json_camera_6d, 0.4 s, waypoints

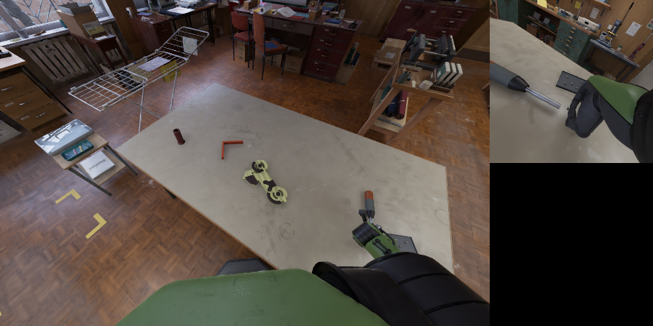R 537 330 684, 16 45 88, 95 17 -26, 0, tips 18 41 106, 19 54 107, 6 44 64, -10 42 57. Base. Head -5 54. Camera 1531, 0 -59 -81
{"arm": {"position": [0.537, 0.330, 0.684], "rotation": [0.269, -0.875, 0.403, 0.949, 0.170, -0.264], "gripper": 0.000, "thumb": [0.018, 0.041, 0.106], "index": [0.019, 0.054, 0.107], "middle": [0.006, 0.044, 0.064], "ring": [-0.010, 0.042, 0.057]}, "base": [0.000, 0.000, 0.000], "head": [-0.086, 0.941]}

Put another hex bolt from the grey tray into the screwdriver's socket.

{"arm": {"position": [0.544, 0.332, 0.698], "rotation": [0.324, -0.876, 0.357, 0.932, 0.230, -0.282], "gripper": 0.000, "thumb": [0.019, 0.044, 0.105], "index": [0.020, 0.050, 0.105], "middle": [0.006, 0.044, 0.064], "ring": [-0.010, 0.042, 0.058]}, "base": [0.000, 0.000, 0.000], "head": [-0.087, 0.940]}
